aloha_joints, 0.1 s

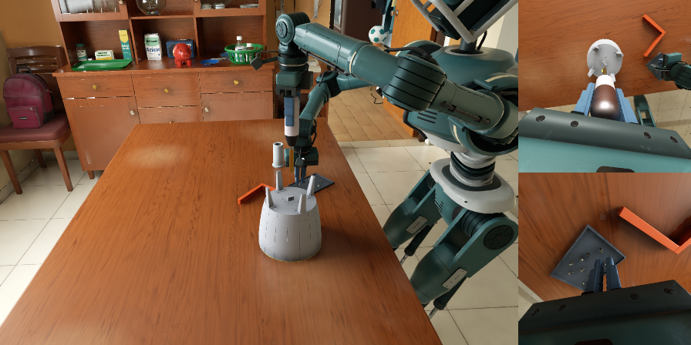R joints 70 37 -93 101 -113 87 -25, 429 -169 41, 0 -16 -99, 100 3 0, 7. L joints 115 26 -94 80 -68 101 32, 492 120 381, -1 0 -100, -38 -92 0, 36. Torso joints 387. Base. Camera 595 1004 716, -2 -88 -48, -100 3 -3
[2.014, 0.460, -1.640, 1.393, -1.192, 1.771, 0.562, 0.33, 1.222, 0.637, -1.625, 1.760, -1.966, 1.516, -0.430, 0.07, 0.387, 0.000, 0.000, 0.000]

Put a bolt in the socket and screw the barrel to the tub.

[2.016, 0.460, -1.639, 1.392, -1.191, 1.773, 0.562, 0.00, 1.208, 0.640, -1.630, 1.757, -1.979, 1.495, -0.439, 0.08, 0.387, 0.000, 0.000, 0.000]
